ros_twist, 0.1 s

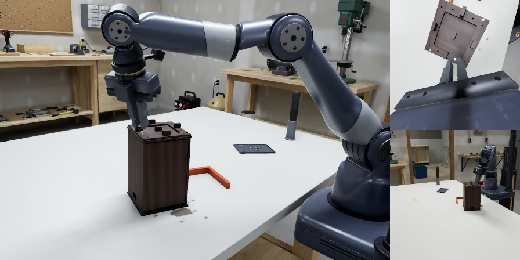R 460 420 232, 11 -30 -95, -94 -34 0, 12. Base. Camera -118 867 436, 64 -71 -29, -73 -68 6

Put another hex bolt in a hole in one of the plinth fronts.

twist: {linear: {x: 0.000, y: 0.000, z: 0.000}, angular: {x: 0.00, y: 0.00, z: 0.00}}
gripper: {position: 0.012}
cmd_vel: {linear: {x: 0.000, y: 0.000}, angular: {z: 0.00}}
